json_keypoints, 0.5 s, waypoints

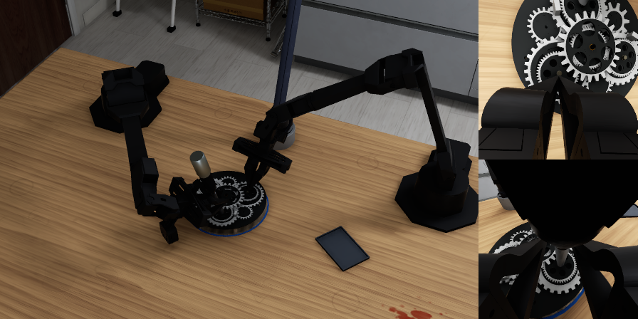R 346 -10 83, -76 51 -40, 56 83 1, 30. L 241 24 43, 37 -16 -91, -5 -99 15, 0. Camera 1323 502 1231, -66 -31 -68, -41 91 -1
{"right": {"points": [437.4, -71.6, 130.7, 332.5, -30.6, 82.5, 360.2, 10.9, 83.2]}, "left": {"points": [196.8, 43.5, 152.8, 240.8, 14.3, 44.6, 241.8, 34.1, 41.5]}}

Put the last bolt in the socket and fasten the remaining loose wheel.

{"right": {"points": [417.7, -96.1, 131.2, 328.0, -26.4, 85.2, 366.6, 5.2, 84.9]}, "left": {"points": [196.9, 43.5, 152.8, 240.9, 14.1, 44.6, 241.9, 33.9, 41.5]}}
